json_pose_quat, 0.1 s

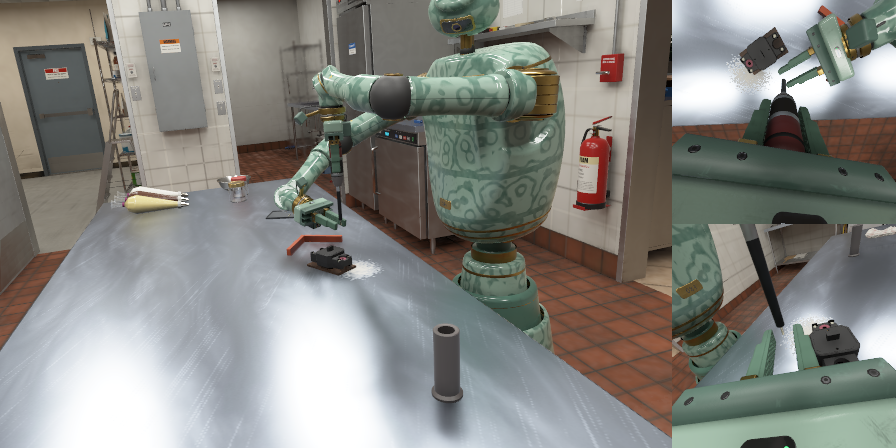R 439 -80 97, -46 86 -22, 88 47 -1, 24. L 434 -71 255, 1 0 -100, -29 -96 0, 34. Base. Camera 804 1164 480, -27 -92 -28, -95 30 -8
{"right": {"position": [0.439, -0.080, 0.097], "rotation": [0.536, -0.405, -0.669, -0.319], "gripper": 0.024}, "left": {"position": [0.434, -0.071, 0.255], "rotation": [0.001, -0.989, 0.146, -0.005], "gripper": 0.034}, "base": [0.000, 0.000, 0.000]}

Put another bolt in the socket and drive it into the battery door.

{"right": {"position": [0.441, -0.079, 0.093], "rotation": [0.532, -0.405, -0.672, -0.319], "gripper": 0.043}, "left": {"position": [0.434, -0.072, 0.262], "gripper": 0.024}}
